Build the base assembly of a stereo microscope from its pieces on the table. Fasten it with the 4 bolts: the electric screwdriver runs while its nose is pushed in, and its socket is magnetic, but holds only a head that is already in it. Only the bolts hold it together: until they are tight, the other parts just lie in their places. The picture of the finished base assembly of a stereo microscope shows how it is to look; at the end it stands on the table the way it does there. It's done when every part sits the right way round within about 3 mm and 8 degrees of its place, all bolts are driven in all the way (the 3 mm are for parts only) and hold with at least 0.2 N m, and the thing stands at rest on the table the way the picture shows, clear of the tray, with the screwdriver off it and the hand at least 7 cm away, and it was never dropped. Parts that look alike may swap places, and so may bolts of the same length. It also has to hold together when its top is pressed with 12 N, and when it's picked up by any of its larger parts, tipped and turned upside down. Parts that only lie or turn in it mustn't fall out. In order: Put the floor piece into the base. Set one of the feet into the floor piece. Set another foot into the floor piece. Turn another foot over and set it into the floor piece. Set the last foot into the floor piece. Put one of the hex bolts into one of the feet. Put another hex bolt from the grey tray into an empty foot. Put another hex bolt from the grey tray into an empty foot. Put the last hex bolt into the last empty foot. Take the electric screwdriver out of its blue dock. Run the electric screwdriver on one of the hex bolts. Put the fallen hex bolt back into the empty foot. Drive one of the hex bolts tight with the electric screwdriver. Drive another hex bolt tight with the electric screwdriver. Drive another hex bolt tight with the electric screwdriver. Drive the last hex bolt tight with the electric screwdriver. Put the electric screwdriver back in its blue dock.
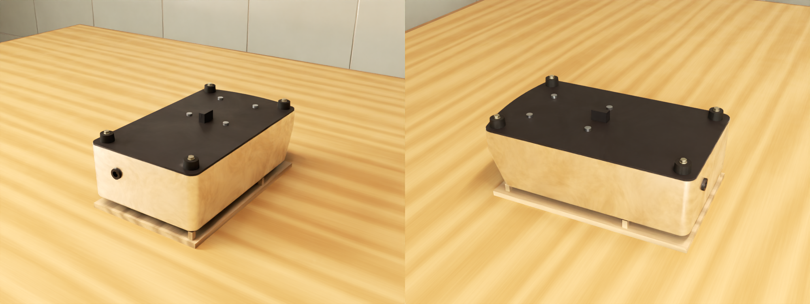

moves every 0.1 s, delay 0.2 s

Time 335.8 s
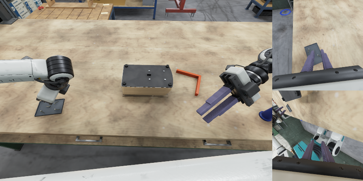C555 R560598296428550452569562462031e638538264 L407615322436576513514495599027e390536279 E495555

L497512499
L500507501
L501504501
hold
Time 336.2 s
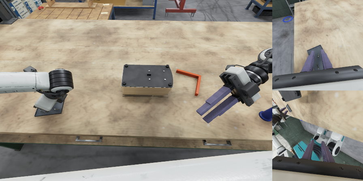C555 R560598296428550452569562462031e638537263 L401621320431572512517499599027e389539278 E495555

hold
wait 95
L500500500500500500495
L499502500
L498503499
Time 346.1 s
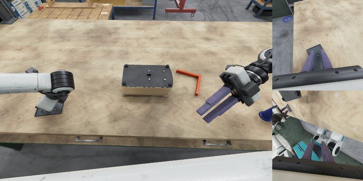C555 R560598296428550452569562462031e638537263 L402622320432572512516499599027e390540278 E495555

L498504499500499500500
L499505499500498500495
L499505500
L499503500500500500495
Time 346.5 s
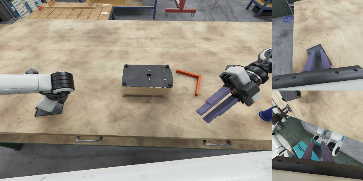C555 R560598296428550452569562462031e638538264 L401624320432572511515499599017e390541278 E495555

L500503500
L500503499
L500503500
hold
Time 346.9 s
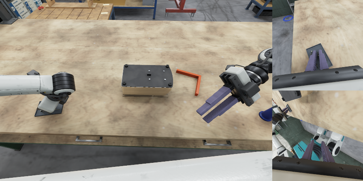C555 R560598296428550452569562462031e638538264 L401626320431572511515499599012e390541278 E495555

L500502500
L500502500
L500502500
L500503500
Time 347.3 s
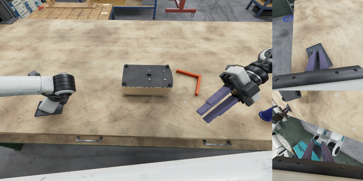C555 R560598296428550452569562462031e638537263 L401627320431572511515499599012e390542279 E495555

L500500500
hold
hold
hold
